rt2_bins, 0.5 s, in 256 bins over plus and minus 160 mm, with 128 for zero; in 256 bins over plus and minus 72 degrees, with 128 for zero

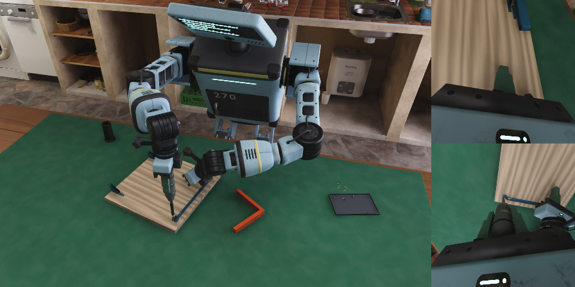R 651 -86 181, 1 -3 -100, -98 -18 0, 35. L 461 -97 29, -33 -58 -74, -86 50 0, 0. Base. Camera 1317 261 889, -76 -23 -60, -27 96 -1

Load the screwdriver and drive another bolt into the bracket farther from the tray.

0 128 128 114 128 128 128 197 128 128 128 128 128 128 254 128 128 128
